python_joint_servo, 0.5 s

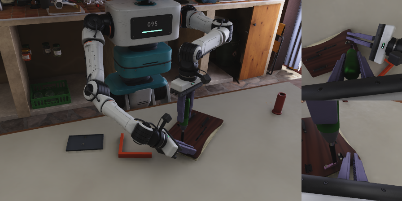R joints 47 14 -36 51 -91 75 -82, 571 -18 32, 0 82 -57, 100 0 0, 9. L joints 93 -1 -91 60 -87 91 81, 523 -35 168, 0 0 -100, 34 -94 0, 32. Torso joints 338. Base. Camera 1269 -531 774, -77 37 -52, 42 91 2
right.servo_j([0.820, 0.249, -0.634, 0.892, -1.587, 1.308, -1.431])
right.gripper.move(0.009)
left.servo_j([1.631, -0.012, -1.586, 1.050, -1.511, 1.588, 1.412])
left.gripper.move(0.032)
torso.move(0.338)
base.move(0.000, 0.000, 0.000)

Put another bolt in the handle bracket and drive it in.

right.servo_j([0.821, 0.247, -0.636, 0.886, -1.590, 1.308, -1.433])
right.gripper.move(0.010)
left.servo_j([1.619, -0.012, -1.593, 1.049, -1.517, 1.577, 1.411])
left.gripper.move(0.000)
